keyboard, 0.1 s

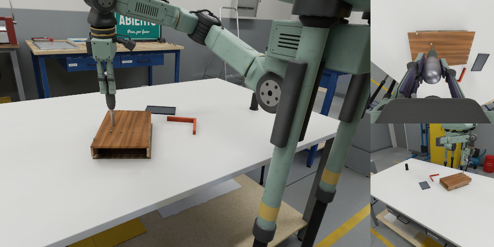R -221 219 765, -2 98 19, -8 -19 98, 33. Base. Camera 460, 2 40 92, 100 -5 0

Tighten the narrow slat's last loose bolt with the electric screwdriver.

> a5 f1 w7 k3 x18
